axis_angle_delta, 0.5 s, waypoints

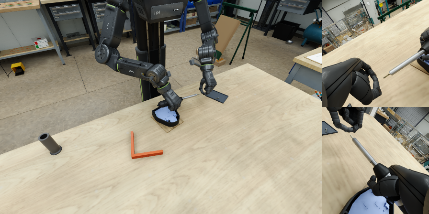R 488 -170 64, -9 7 -99, 93 37 -6, 0, tips 32 55 86, 16 29 61, 5 28 61, -7 24 59, -19 27 57. L 497 -8 97, -3 -27 -96, -100 2 3, 0, tips 14 -34 90, 17 -42 91, 5 -38 54, -9 -36 48, -18 -34 44. Base. Camera 947 -495 617, -63 34 -70, 49 87 -1

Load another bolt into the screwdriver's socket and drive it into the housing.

right position: -0.1 -3.4 3.7; rotation: -0.65 -0.49 0.58 15.3; thumb: -0.2 0.7 -0.5; index: 0.0 1.0 -1.6; middle: 0.0 0.8 -1.8; ring: -0.1 1.2 -2.2; little: 0.1 0.6 -2.0
left position: 0.0 -3.5 -0.3; rotation: -0.98 -0.04 -0.18 6.4; thumb: 0.0 -0.4 -0.2; index: 0.0 0.4 -0.2; middle: 0.0 0.0 0.0; ring: 0.0 0.0 0.0; little: 0.0 0.0 0.1
base: 0.0 0.0 0.0
